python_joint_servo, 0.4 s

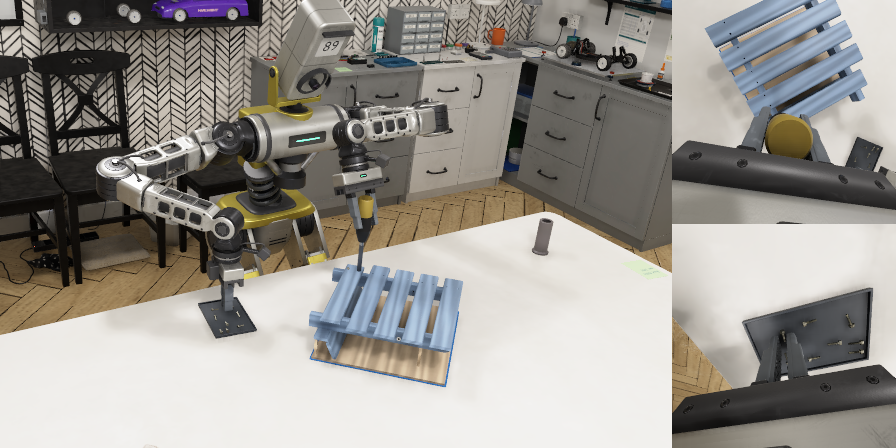R joints 42 83 -57 123 -102 81 -38, 323 -349 19, 0 0 -100, 98 -22 0, 9. L joints 108 4 -90 91 -97 90 -93, 455 -61 225, 43 0 -90, 0 -100 -1, 36. Torso joints 316. Base. Camera 1645 -1066 944, -72 55 -42, 58 81 7
right.servo_j([0.739, 1.454, -1.000, 2.155, -1.785, 1.406, -0.658])
right.gripper.move(0.009)
left.servo_j([1.891, 0.075, -1.572, 1.595, -1.692, 1.568, -1.625])
left.gripper.move(0.036)
torso.move(0.316)
base.move(0.000, 0.000, 0.000)

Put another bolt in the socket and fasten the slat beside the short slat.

right.servo_j([0.732, 1.446, -1.006, 2.146, -1.796, 1.398, -0.660])
right.gripper.move(0.010)
left.servo_j([1.883, 0.075, -1.578, 1.595, -1.694, 1.561, -1.625])
left.gripper.move(0.026)
